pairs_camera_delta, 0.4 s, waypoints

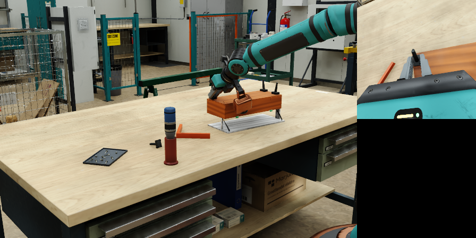R 146 -103 1755, -39 50 77, 84 -15 52, 19. Camera 505, -2 -96 -26

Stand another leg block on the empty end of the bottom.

position x=+0 y=+3 z=+1 rotation rx=+0.0 ry=+0.0 rz=-0.1 grip=-19
